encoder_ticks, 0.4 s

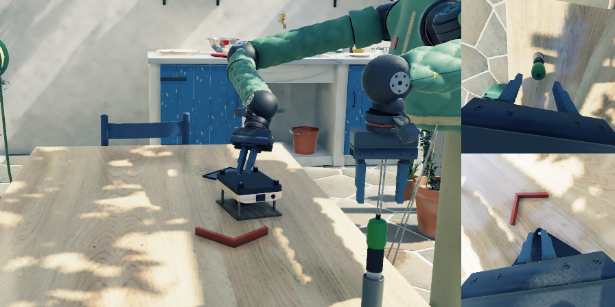R joints 76 13 -99 102 46 -48 47, 684 290 133, 33 57 -76, 84 -54 -4, 13. L joints 59 98 -69 88 94 -80 -105, 534 905 247, -1 0 -100, 99 -10 -1, 60. Torso joints 726. Camera 951 1983 593, -13 -96 -24, -99 13 2
2912,2194,923,3213,2570,1497,2588,13,2724,3158,1258,3050,3116,1137,854,60,726

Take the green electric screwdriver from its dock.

2920,2200,930,3225,2581,1488,2587,13,2724,3158,1258,3050,3115,1138,854,60,726
